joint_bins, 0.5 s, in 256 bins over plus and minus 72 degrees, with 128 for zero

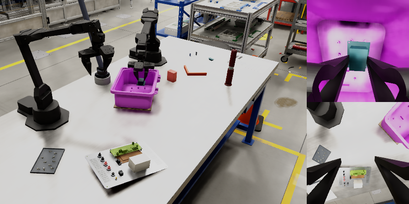R joints 22 -12 88 0 105 40, 326 -362 302, -1 0 -100, 30 95 -1, 66. L joints 64 27 78 0 74 2, 271 38 85, 1 0 -100, 88 47 1, 30. Camera 1162 -1195 852, -47 72 -52, 83 56 3

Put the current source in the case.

128 128 128 128 128 128 255 128 129 127 128 128 128 76
